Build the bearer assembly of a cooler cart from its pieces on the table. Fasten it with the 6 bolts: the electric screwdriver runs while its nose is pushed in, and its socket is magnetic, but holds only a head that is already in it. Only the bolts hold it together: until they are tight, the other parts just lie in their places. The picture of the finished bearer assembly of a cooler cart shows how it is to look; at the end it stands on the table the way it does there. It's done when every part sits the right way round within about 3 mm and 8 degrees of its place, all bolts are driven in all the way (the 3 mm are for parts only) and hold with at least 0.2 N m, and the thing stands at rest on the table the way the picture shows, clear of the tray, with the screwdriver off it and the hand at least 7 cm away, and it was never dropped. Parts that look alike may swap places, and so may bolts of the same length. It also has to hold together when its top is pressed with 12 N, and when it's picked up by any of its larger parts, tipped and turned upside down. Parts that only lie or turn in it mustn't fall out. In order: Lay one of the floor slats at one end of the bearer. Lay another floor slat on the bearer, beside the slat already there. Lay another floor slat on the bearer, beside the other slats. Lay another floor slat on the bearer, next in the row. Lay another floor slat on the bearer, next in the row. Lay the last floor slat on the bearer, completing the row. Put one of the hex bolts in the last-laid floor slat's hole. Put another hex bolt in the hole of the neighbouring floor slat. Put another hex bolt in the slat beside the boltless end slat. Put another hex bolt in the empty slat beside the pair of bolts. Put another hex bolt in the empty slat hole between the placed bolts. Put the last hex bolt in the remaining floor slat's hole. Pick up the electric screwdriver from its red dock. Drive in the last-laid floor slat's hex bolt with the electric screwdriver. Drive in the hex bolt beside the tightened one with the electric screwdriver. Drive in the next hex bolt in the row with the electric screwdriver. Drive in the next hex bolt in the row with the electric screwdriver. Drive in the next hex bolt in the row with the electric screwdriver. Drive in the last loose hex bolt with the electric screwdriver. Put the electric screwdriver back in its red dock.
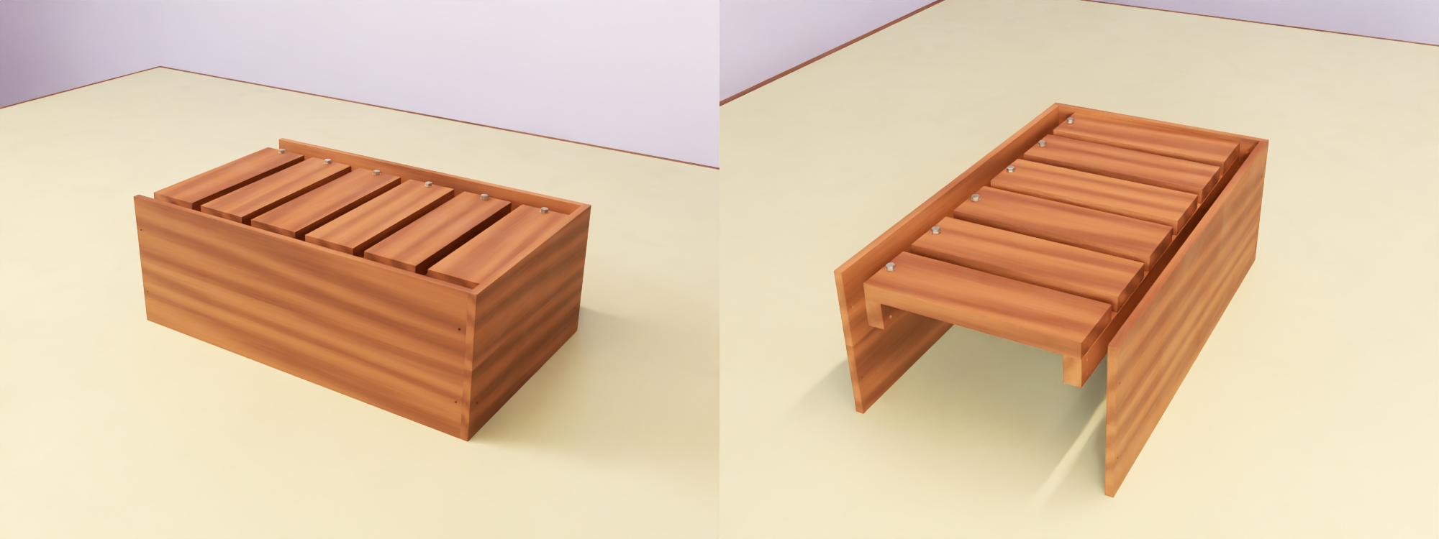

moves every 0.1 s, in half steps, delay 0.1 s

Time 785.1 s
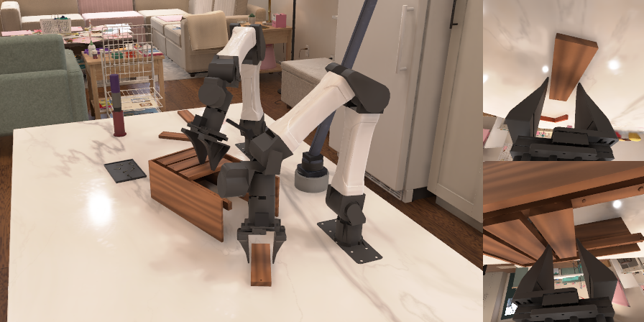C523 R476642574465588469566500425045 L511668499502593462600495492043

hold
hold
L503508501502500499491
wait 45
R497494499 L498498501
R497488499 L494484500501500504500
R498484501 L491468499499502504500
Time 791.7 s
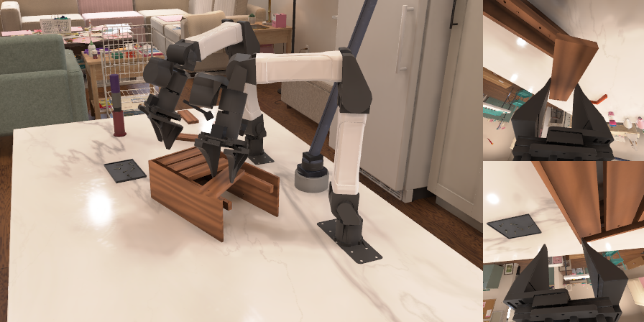C523 R440635602460590484541502409062 L488627529477591466586503449042

R441502602499520498500 L475466610500534506500
R450500595499518498503 L486470611500534506500
R459502596499518498500 L494486602499530503500
R465506605498518501500 L497506587497524497500
R470512614497520499500 L502538566495518489500
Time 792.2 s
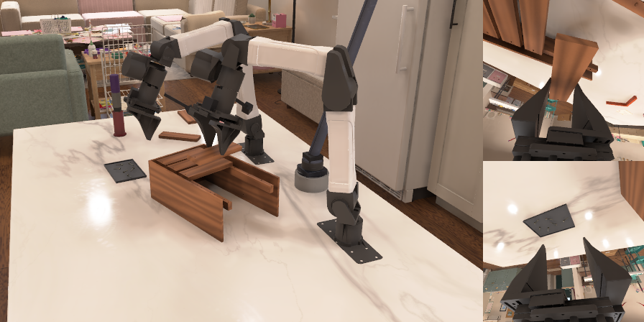C523 R427637626461592492525503403068 L483622554465590476568507427042

R475516615497520499500 L505568542491512486500
R481518615498520501500 L505576524491506486500
R488520617500520500500 L506570513492502488500
R496520616498520501500 L504552507
R502518615498520501500 L501536504500500500500
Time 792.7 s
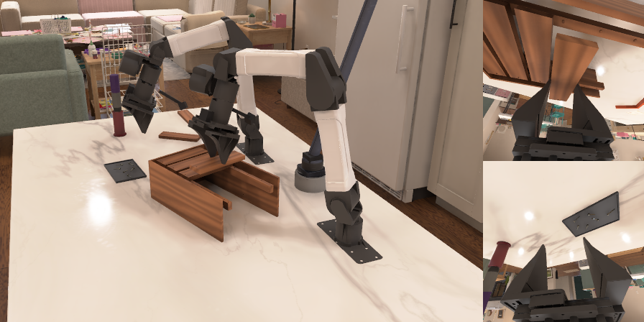C523 R421643655462592500506503400068 L485635562472592473562496421042

R513520615498522501500 L501524502
R520520613498522501500 L499512503
R528522613498520501500
R535520613498520501500
R538518601497520503500
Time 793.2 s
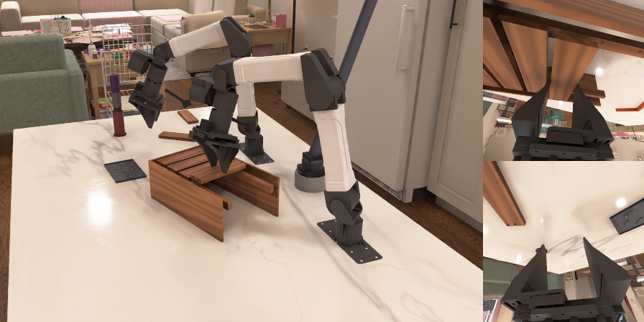C523 R425649684464593507486502401068 L485640562473593473562495421042

R540518588497518503500
R536528568498514501500
R534542555497510499500
R524550539497506497500
R514550519497504497500
